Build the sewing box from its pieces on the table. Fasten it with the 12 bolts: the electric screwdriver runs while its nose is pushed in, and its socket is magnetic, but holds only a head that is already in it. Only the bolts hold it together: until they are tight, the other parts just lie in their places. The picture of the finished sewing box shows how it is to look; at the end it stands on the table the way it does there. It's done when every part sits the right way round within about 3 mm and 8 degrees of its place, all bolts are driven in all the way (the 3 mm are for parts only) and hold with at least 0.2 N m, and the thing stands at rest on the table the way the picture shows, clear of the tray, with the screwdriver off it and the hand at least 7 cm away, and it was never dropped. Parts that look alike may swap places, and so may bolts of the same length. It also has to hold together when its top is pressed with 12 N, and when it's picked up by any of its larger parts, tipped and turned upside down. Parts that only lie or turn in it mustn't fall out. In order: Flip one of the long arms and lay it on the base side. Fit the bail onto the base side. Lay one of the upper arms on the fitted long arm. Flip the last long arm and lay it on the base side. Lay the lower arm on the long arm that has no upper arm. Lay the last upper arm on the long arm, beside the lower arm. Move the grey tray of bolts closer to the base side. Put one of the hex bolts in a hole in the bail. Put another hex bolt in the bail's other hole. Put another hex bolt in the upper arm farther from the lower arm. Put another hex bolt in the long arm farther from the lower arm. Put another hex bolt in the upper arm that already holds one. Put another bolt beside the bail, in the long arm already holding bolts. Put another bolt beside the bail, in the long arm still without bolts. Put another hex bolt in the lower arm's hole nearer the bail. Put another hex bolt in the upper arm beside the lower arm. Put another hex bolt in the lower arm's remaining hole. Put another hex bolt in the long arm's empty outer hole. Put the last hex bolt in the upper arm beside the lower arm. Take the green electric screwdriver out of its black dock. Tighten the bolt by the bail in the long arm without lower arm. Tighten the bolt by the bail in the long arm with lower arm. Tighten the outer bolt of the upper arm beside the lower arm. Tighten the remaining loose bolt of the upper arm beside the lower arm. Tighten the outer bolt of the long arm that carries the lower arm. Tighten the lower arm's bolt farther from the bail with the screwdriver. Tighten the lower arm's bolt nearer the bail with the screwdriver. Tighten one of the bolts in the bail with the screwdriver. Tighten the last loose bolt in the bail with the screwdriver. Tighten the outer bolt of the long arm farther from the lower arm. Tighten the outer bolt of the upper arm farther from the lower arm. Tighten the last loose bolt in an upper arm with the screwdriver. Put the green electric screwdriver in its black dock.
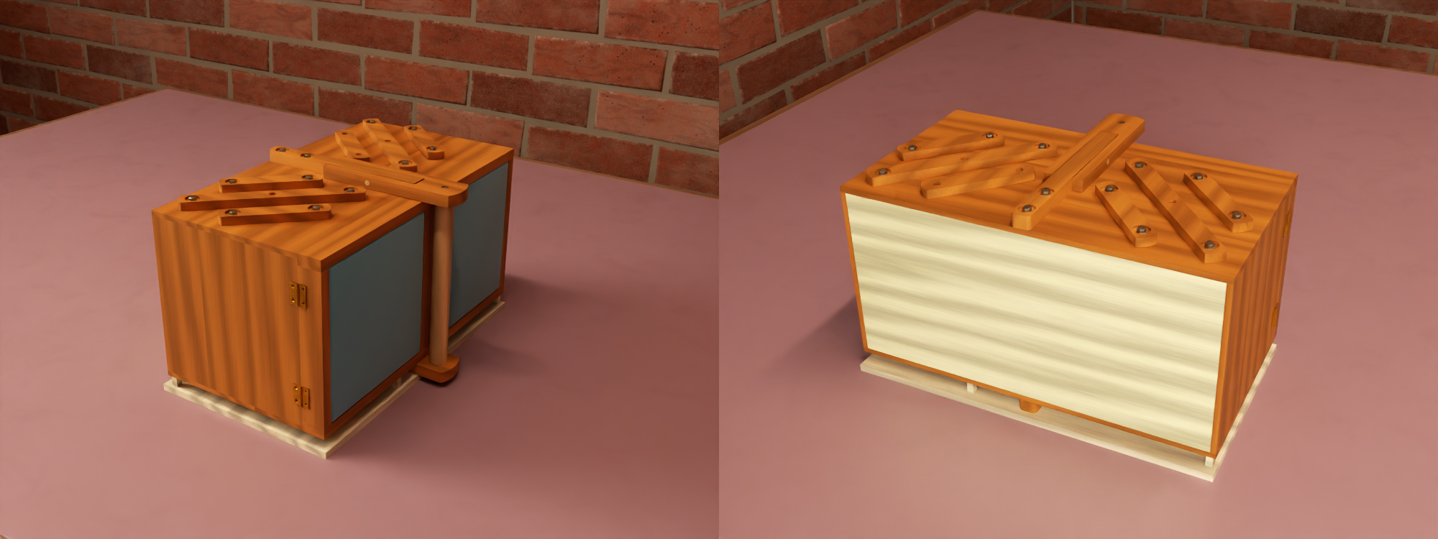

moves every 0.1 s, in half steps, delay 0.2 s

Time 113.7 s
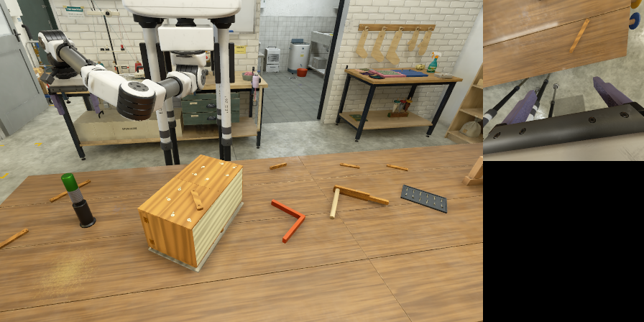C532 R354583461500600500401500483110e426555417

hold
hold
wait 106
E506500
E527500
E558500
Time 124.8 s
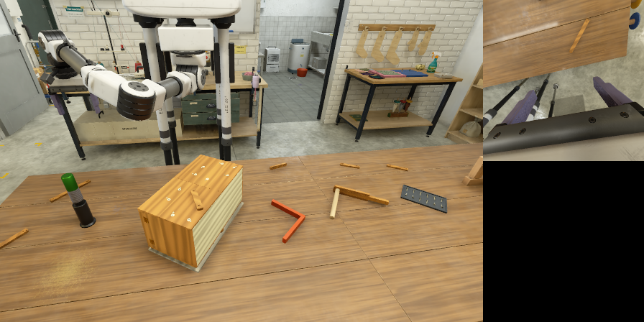C532 R354583461500600500401500483110e426555417

E589500
E607500
E606500
E585500
hold
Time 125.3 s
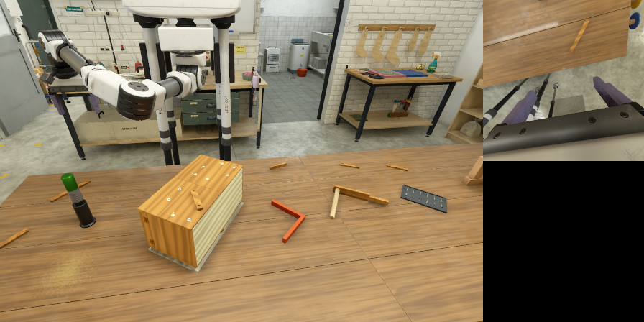C532 R354583461500600500401500483110e426555417

hold
hold
hold
hold
hold
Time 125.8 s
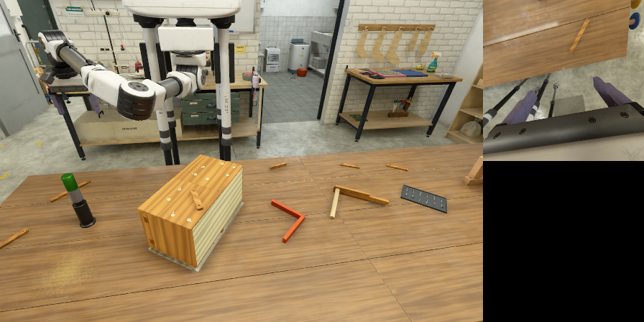C532 R354583461500600500401500483110e426555417

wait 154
E486500
E459500
E425500
E400500
E391500
E403500
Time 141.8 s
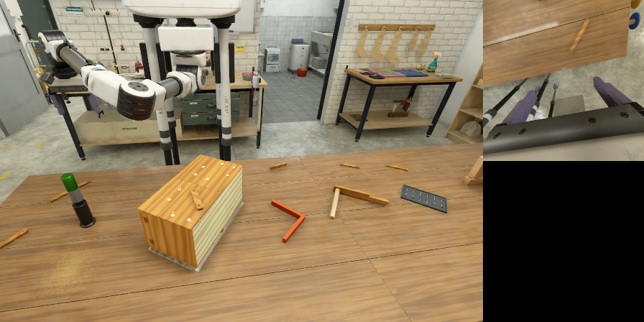C532 R354583461500600500401500483110e426555417

E432500
hold
hold
hold
hold
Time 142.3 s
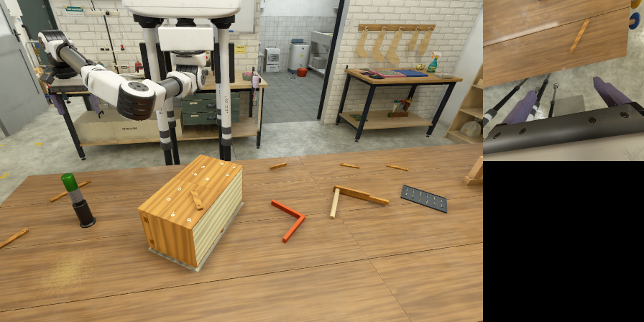C532 R354583461500600500401500483110e426555417

hold
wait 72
R497498493e506488499
R491498480498504502500e512468498
R480498460493508503500e520450499
R472500438489510504460e524438504
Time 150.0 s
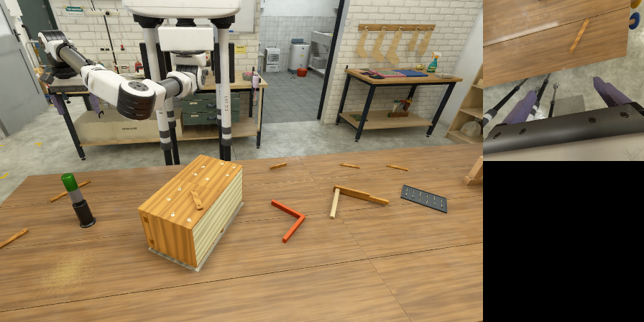C532 R353583460500600500401500484110e427552417

R462504423487512506460e523432508
R454506411487514508460e515444507
R453516407485516508460
R455522405483516507460
R455526405483514505460e492512501
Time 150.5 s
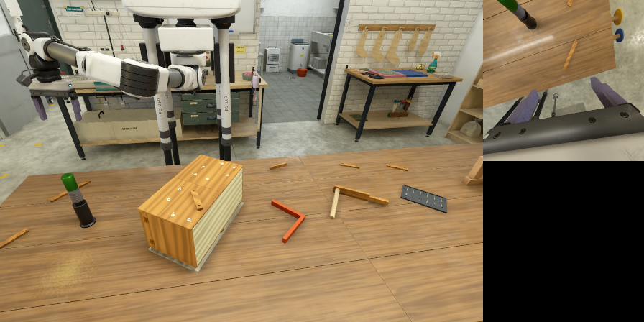C532 R345584444496599491400495493094e431539418

R453528405483514505464
R455530407483516505500
R456534409483516505500
R456540411483516505500
R457542416481514505500
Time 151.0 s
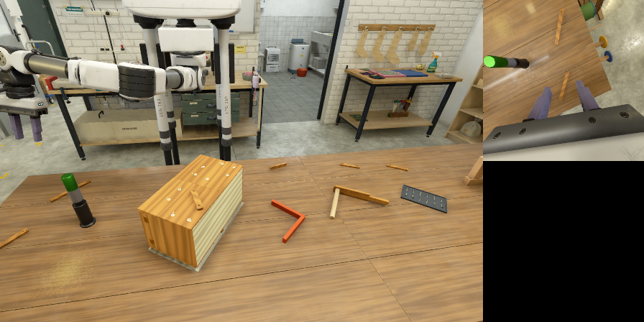C532 R332591416488596476401490510034e428544418

R457546418481514505500
R455550417481514503500
R457556420481514503500
R459560420481514503500e473532506
R460564422481514503500
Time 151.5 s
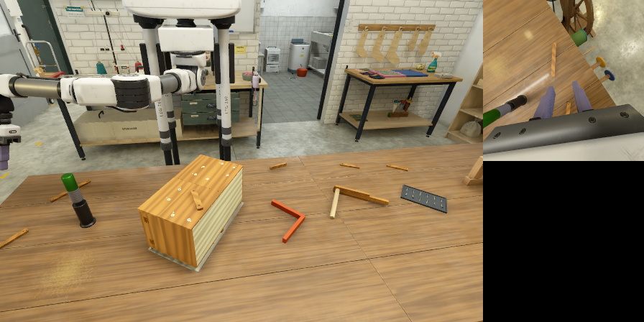C532 R320603393481591463404490525034e421552419

R460568424481514503500
R463578431482514501500
R468584436480514501500e465546514
R472584447482514501500
R477578458484512501500
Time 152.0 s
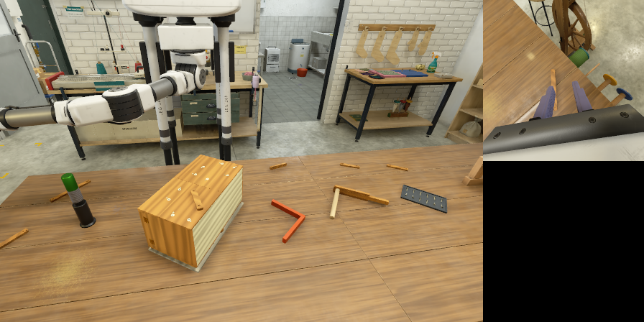C532 R311621372475584451408495538034e412563422

R480564472486508502500
R488550486490506500500
R493528495494504501500
R498514500
hold
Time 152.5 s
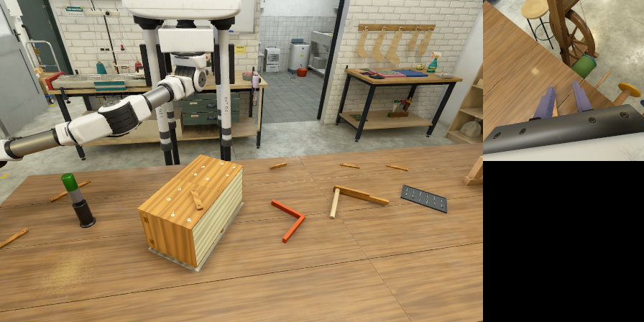C532 R306638363470577443411500546034e407573425

hold
R500500500
hold
B499503500
B495509500
B491518499
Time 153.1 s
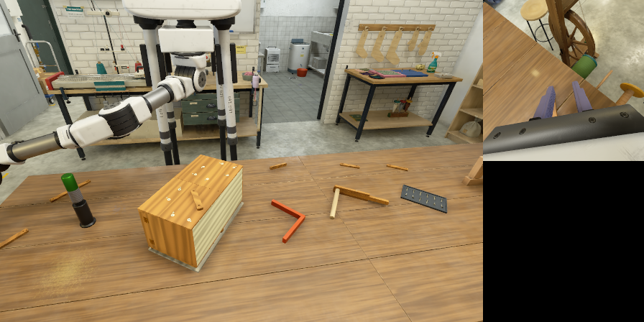C532 R306639363470576443411500546034e407573425

B487527498
B484533498
B483535498
B483535498
B484533499
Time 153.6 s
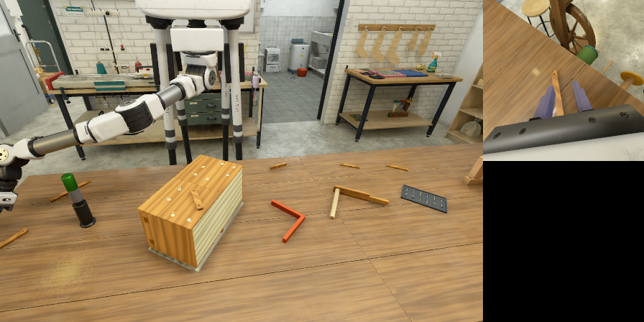C532 R318638373469576443412500547034e419573435

B486529499
B489521499
B494512499
hold
hold
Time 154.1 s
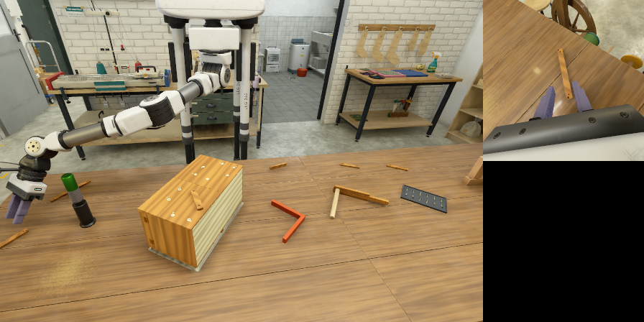C532 R329638383469576443412500547034e431573444

hold
hold
hold
hold
hold
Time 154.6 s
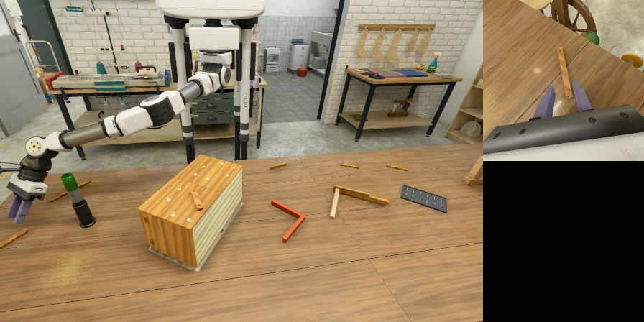C532 R329638382469576443412500547034e430573443

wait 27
R500504500
R502510500
R502516502
R502520500
R502520500
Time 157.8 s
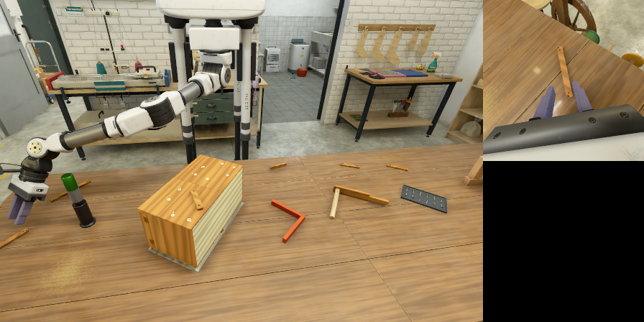C532 R329640382469576443412500547034e431574444

R502520500
R502514500
hold
R500502500
hold
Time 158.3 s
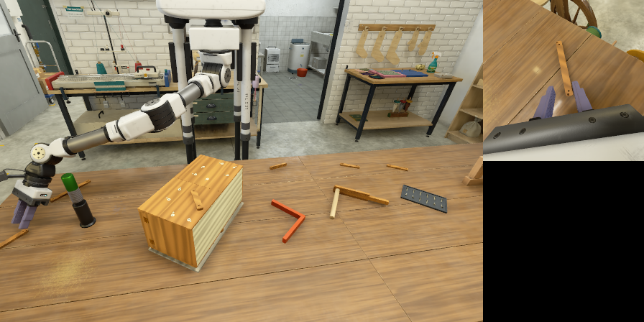C532 R330644382469576443412500547034e430576444

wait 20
R498502500500500500491
R496506499
R494514501
R494520501
R496524501500498500500
R496524501
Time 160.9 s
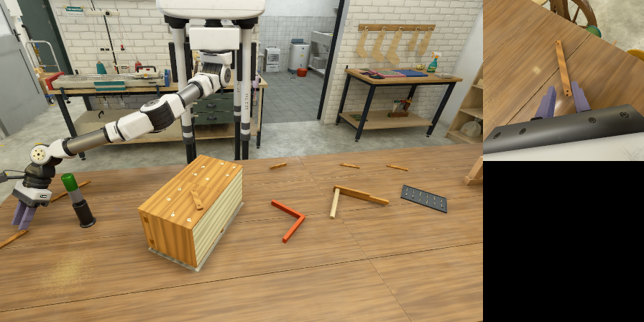C532 R329646383469576443412500547025e429577445

R496520499
R498514500
R500506500
hold
hold
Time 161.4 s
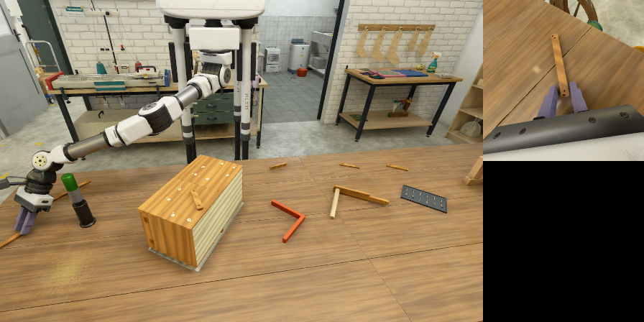C532 R328652383470576443411500547025e426581447

R500500500500500500487
hold
hold
hold
hold
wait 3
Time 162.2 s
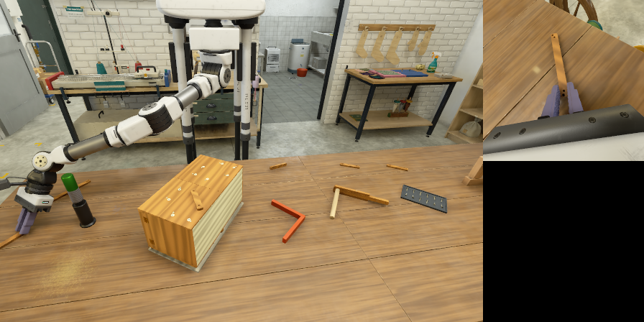C532 R328652383470576443412500547016e426581447

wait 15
R500496500
R500486500
R500472500497504495500e503478492
R504458503494508489500
R507446507486518475500
R511438510476530458500
R512438514471542441500e481442503
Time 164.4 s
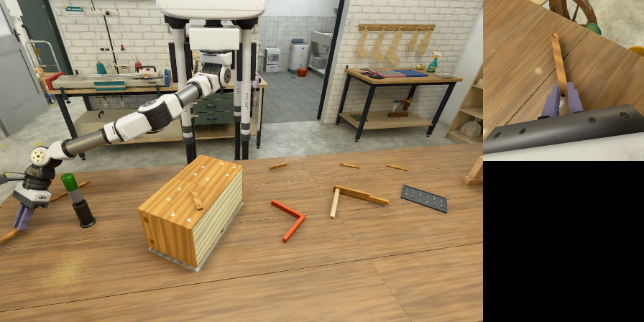C532 R328645383471576441414506550016e428575445

R513444518469548428500
R517450521468550420500
R520456525471550416500
R526456526473548415500e475450518
R530458529478546411500
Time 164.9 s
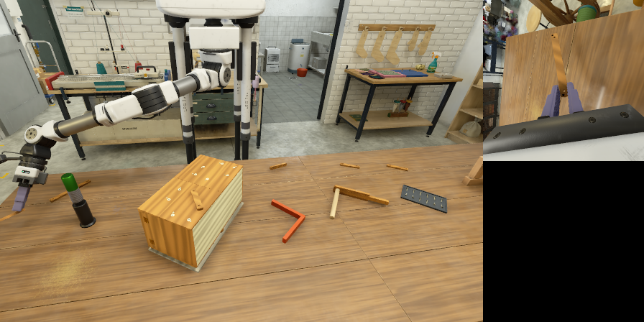C532 R332630388489570429463563568016e422561447

R534462530482544410500
R537472532484542408500e478464521
R541472533486538407500e483472518
R545476537491534405500
R544484539495530406500
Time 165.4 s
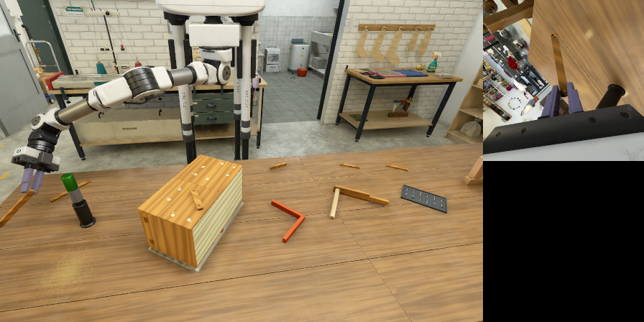C532 R341620396509555417550569552016e417550452

R544500541496526410500
R542512539498520423500
R535522534501512445500
R523530534501506466500
R504536541501502484500e479518517
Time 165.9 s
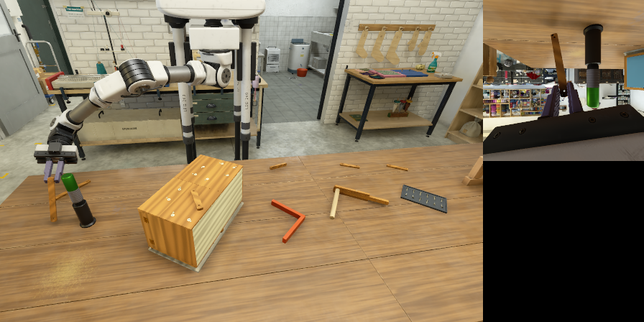C532 R353619406525538411594510531016e414548455

R490542549505502497500
R485548554515500504500
R486556552529500509500
R487560544541500512500
R490556539550498516500e528504474
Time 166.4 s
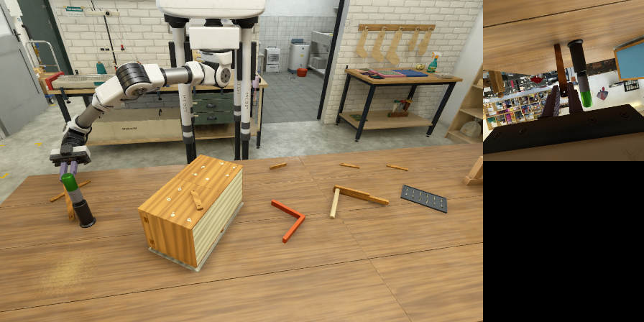C532 R352628419526541413596500529016e410553458

R488548535558498517500
R489544529560500520500
R493544521560500520500e556516456
R493542517560500520500
R494538513560500520500
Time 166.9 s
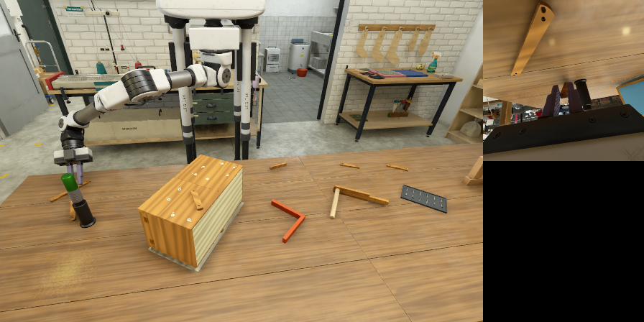C532 R350642428518579442596500529016e420556449

R496536510558500519500
R497532504554500519506e548542475
R498526502544498515500
R498518502531498511500
R498512502519500507515
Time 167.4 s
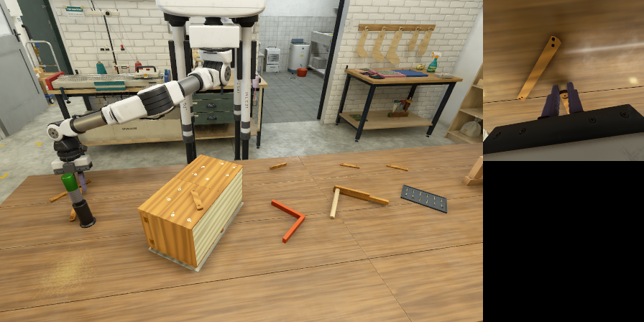C532 R348651431503599489596500529016e433566442

R500506500510500504514
hold
hold
hold
hold
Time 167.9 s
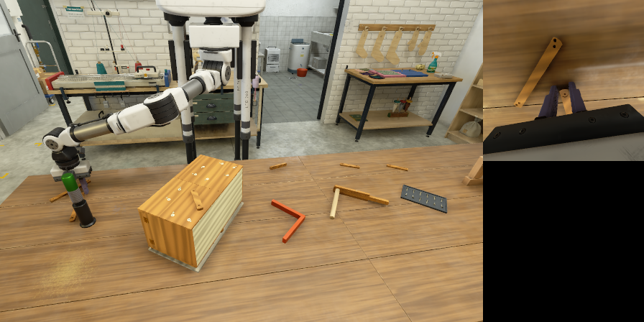C532 R348653432499600501595500530030e435570441

R500500498
R503500492
R505498483
R507496471
R510494461
R516492452
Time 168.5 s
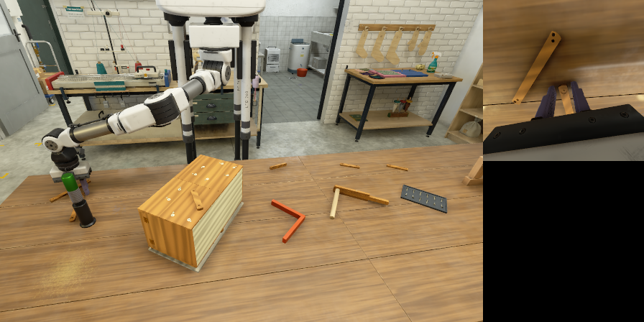C532 R349653428499600501596500530030e436570441

R516492450
R515496454e503494496
R510498463
R506496475
R504498488
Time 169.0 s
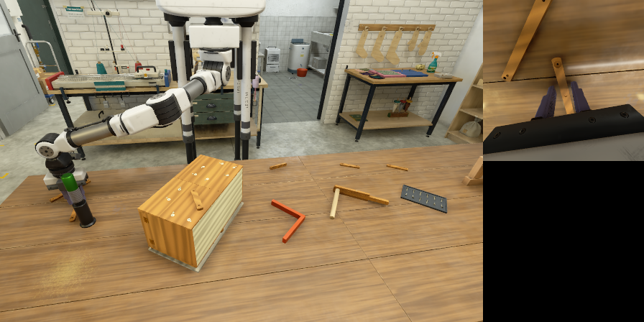C532 R353651416499600501596500530030e437570440

R503500494
hold
hold
hold
hold
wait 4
